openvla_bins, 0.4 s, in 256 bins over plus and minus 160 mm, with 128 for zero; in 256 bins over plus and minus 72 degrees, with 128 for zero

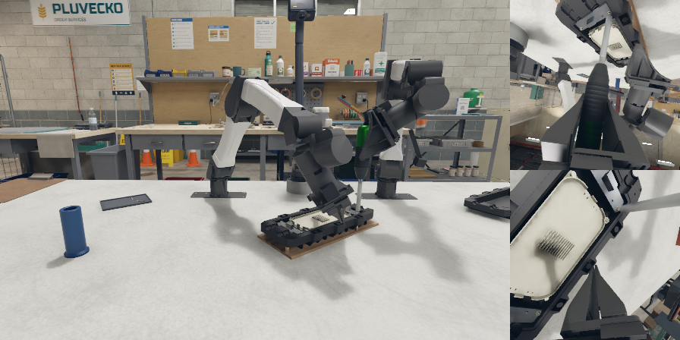R 202 115 656, 51 85 13, 86 -50 -8, 2. L 275 -36 705, -84 49 25, -19 18 -97, 35. Camera 312, 0 -98 -22

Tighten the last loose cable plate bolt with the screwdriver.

128 128 128 128 128 128 8 128 128 128 128 128 128 84
